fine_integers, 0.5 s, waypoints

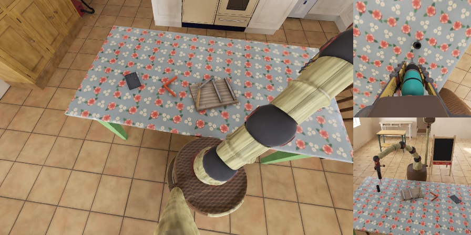R 302 -668 1044, -1 0 -100, -100 6 1, 34. Base. Camera 31 164 1623, 38 -12 -91, -31 -95 0
30217,-66814,104400,21550,-22791,-82,3352,0,0,0

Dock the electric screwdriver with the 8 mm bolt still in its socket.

26411,-72160,103998,21089,-23124,-39,0,-6,-11,-1
